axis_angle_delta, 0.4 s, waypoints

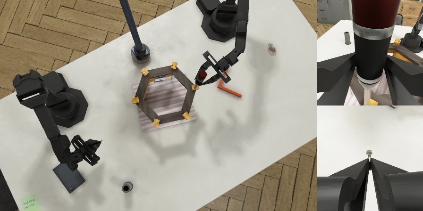R 326 -396 123, -6 56 -83, 96 26 10, 2. L 333 109 322, 12 -95 -29, -99 -12 0, 30. Camera 515 -192 1414, -16 10 -98, 50 87 0

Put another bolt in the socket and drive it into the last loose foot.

right position: -2.6 6.8 2.4; rotation: 0.90 0.29 0.31 12.1; gripper: 0.0
left position: 0.0 0.0 0.0; rotation: 0.31 -0.41 -0.86 0.2; gripper: 2.5
